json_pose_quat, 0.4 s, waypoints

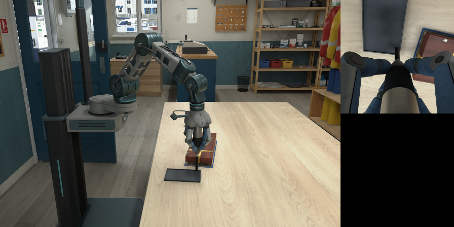R 538 -369 883, 6 0 -100, 70 71 4, 23, tips 0 -26 155, 28 0 156, 0 16 156, -15 0 156. Base. Camera 431 -1495 1374, -1 95 -30, 100 1 -1
{"arm": {"position": [0.538, -0.369, 0.883], "rotation": [0.026, 0.378, 0.925, 0.012], "gripper": 0.023, "thumb": [0.000, -0.026, 0.155], "index": [0.028, 0.000, 0.156], "middle": [0.000, 0.016, 0.156], "ring": [-0.015, 0.000, 0.156]}, "base": [0.000, 0.000, 0.000]}

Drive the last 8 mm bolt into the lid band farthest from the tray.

{"arm": {"position": [0.538, -0.368, 0.892], "rotation": [0.021, 0.377, 0.926, 0.018], "gripper": 0.008, "thumb": [-0.001, 0.000, 0.141], "index": [-0.013, -0.007, 0.128], "middle": [-0.004, -0.016, 0.133], "ring": [0.020, -0.010, 0.129]}}
